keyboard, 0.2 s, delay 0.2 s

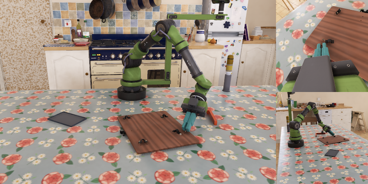R 195 404 804, -44 60 -67, -84 0 55, 6. Camera 433, 0 31 95, 100 -1 0

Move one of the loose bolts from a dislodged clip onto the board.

> r14 i2 q2 j2 x6
